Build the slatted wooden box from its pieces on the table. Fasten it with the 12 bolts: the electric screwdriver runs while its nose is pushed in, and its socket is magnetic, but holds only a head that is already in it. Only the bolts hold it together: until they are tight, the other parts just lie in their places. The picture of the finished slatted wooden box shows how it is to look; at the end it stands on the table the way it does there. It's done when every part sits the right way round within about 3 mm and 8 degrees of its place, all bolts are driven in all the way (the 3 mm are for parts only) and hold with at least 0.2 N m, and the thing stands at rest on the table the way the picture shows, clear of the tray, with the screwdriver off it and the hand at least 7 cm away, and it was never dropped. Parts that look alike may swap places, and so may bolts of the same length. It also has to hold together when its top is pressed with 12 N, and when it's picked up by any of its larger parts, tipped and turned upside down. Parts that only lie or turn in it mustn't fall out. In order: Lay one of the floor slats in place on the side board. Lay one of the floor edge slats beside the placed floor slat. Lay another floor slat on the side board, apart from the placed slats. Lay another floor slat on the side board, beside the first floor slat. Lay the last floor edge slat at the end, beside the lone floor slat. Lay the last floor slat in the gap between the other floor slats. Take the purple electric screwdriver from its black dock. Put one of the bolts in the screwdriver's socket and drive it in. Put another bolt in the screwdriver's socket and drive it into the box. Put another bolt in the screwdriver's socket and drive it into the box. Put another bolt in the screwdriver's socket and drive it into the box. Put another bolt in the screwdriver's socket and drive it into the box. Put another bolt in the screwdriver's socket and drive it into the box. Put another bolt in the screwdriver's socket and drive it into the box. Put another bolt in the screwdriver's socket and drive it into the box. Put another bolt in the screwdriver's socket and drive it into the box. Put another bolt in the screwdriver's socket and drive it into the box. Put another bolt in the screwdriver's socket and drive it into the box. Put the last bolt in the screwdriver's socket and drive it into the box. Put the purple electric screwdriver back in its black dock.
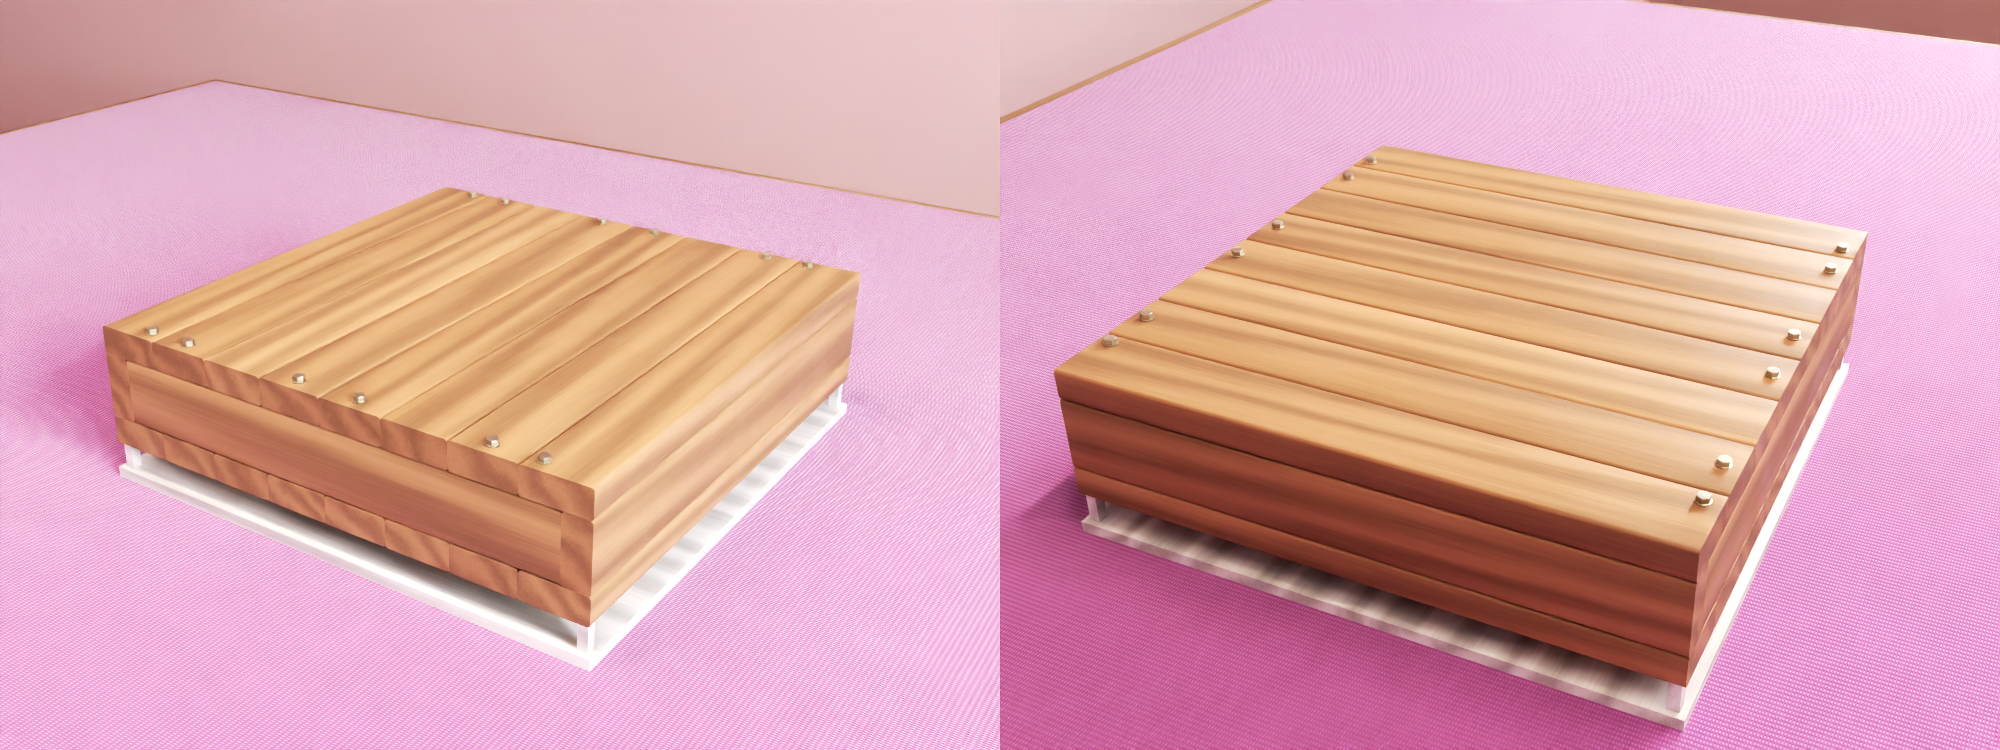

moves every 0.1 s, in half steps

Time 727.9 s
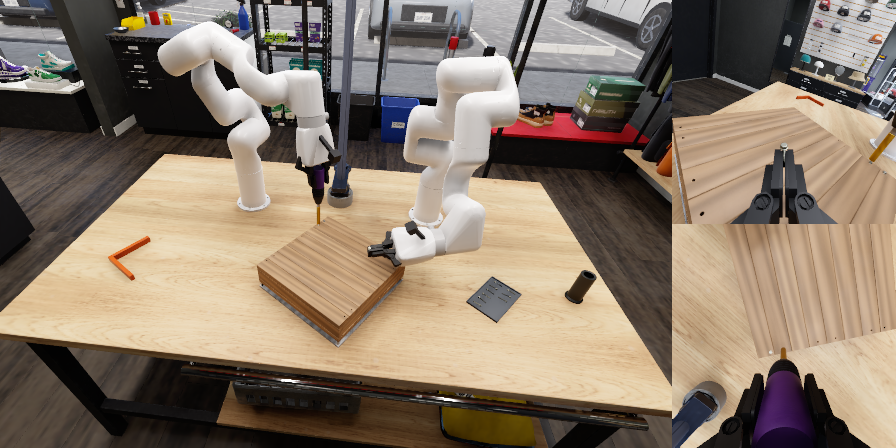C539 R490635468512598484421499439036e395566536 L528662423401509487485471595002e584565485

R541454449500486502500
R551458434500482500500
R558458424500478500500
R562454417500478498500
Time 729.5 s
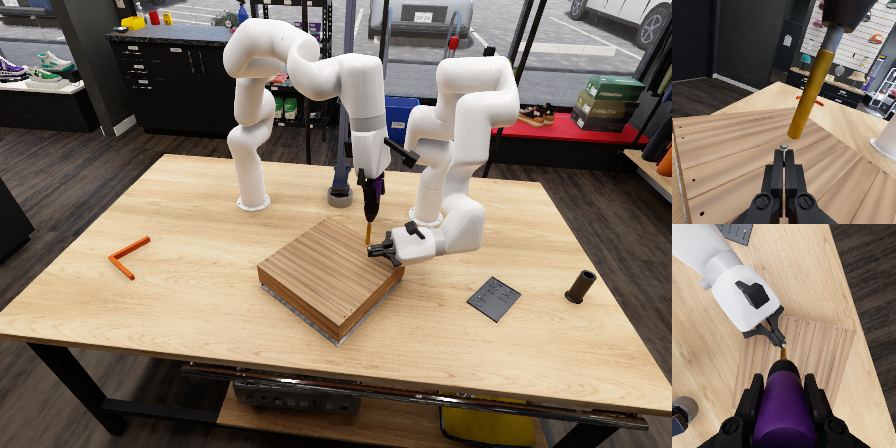C539 R525615422517598490452499412036e449567512 L528662423401509487485471595002e584565485

hold
hold
hold
hold
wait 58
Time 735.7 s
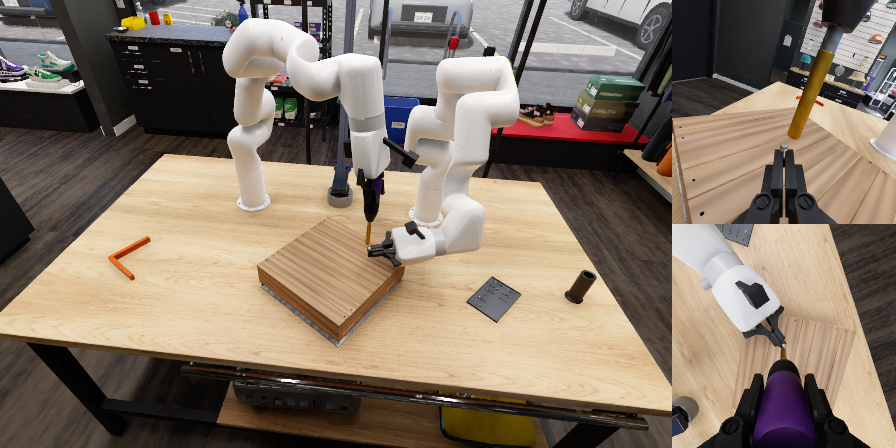C539 R524615422517598490452499412036e449567512 L528662423401509487485471595002e584565485

hold
hold
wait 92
R504500500e510502503
R510504497500502500500
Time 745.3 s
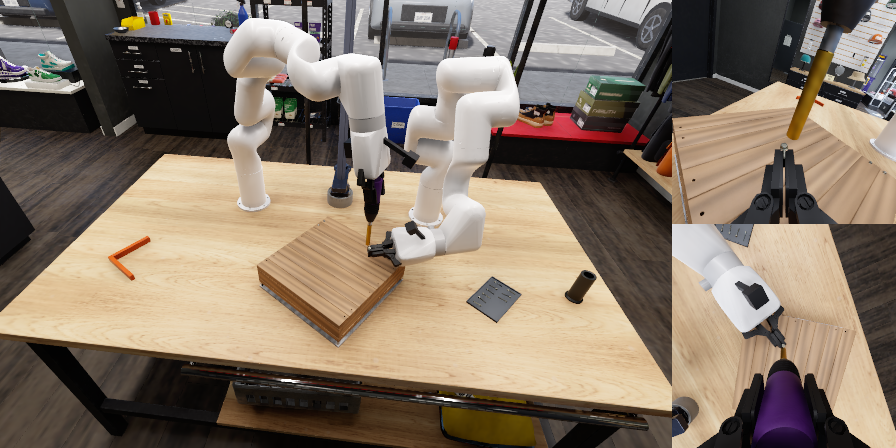C539 R525615422517598490452500412036e450567512 L528662423401509487485471595002e584565485

R512508497500504500500
R506506497500506500500
R502504498500506500500
R502504500 L500498500
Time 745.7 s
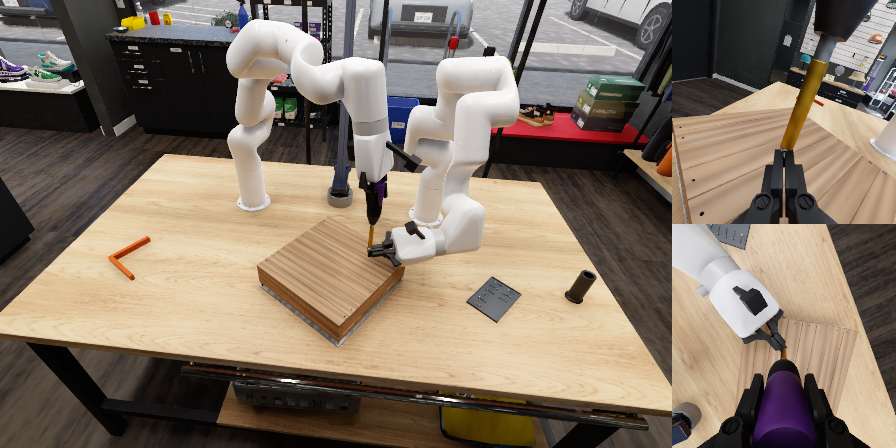C539 R526617421517598489448499414036e452567512 L528662423401509487485471595002e584565485

R500504500
R500502498
R500504496
hold
